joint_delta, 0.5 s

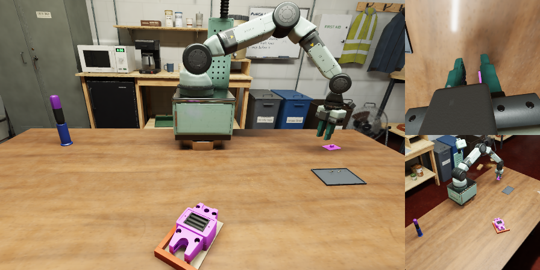R joints -93 61 -24 82 32 44 128, 119 521 848, -1 0 -100, -95 -31 1, 26. Camera 877 -56 1187, -91 6 -41, 5 100 3

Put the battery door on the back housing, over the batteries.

R473613489311507569623500
